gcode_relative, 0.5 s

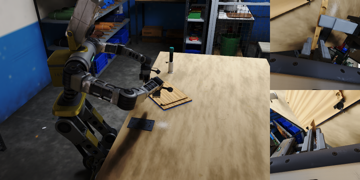R 475 56 102, 1 71 -71, 0 -71 -71, 9. L 420 71 106, 1 -71 -71, -1 -71 71, 20. Base. Camera 392 -1236 888, -3 86 -51, 100 2 -4

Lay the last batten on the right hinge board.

T1 G91 G1 X0.0 Y0.0 Z0.0 A0.0 B0.0 C0.0 S4.2
T2 G91 G1 X0.4 Y-2.1 Z-2.3 A0.0 B0.0 C0.0 S7.7
